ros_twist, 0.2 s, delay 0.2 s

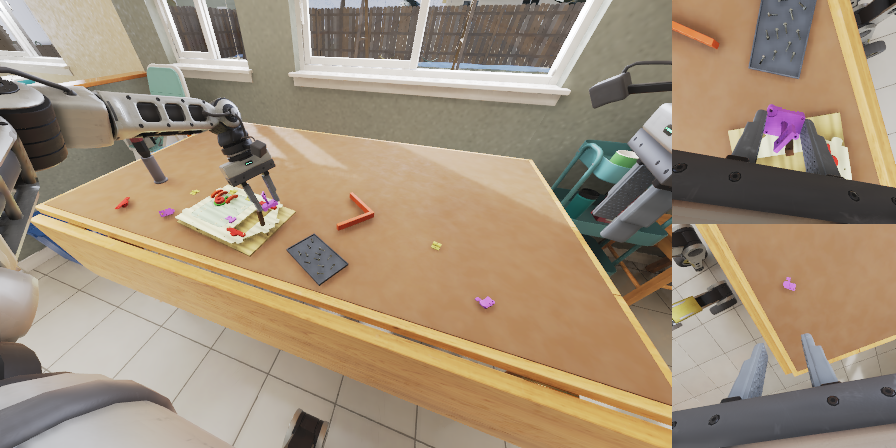R 440 -232 282, 0 0 -100, 98 -21 0, 39. L 500 353 124, -6 -35 -94, -86 49 -13, 39. Base. Head 20 42. Camera 119 28 468, 70 25 -67, 34 -94 0

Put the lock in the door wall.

right_twist: {linear: {x: 0.000, y: 0.000, z: 0.000}, angular: {x: 0.00, y: 0.00, z: 0.00}}
right_gripper: {position: 0.039}
left_twist: {linear: {x: 0.003, y: 0.212, z: -0.055}, angular: {x: 0.51, y: 0.03, z: 0.56}}
left_gripper: {position: 0.029}
cmd_vel: {linear: {x: 0.000, y: 0.000}, angular: {z: 0.00}}
head: {pan: 0.00, tilt: 0.00}
